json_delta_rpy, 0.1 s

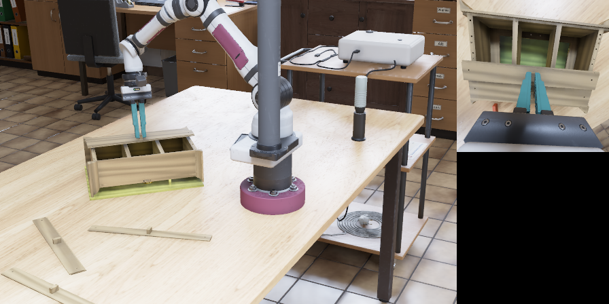R 418 1 885, -15 15 -98, 72 70 0, 7. Camera -715 1460 1517, 47 -81 -35, -87 -49 -2

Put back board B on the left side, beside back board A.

{"arm": {"position": {"x": -0.1, "y": 0.0, "z": -3.1}, "rotation": {"roll": 0.1, "pitch": -0.5, "yaw": 0.0}, "grip": 0.00}}
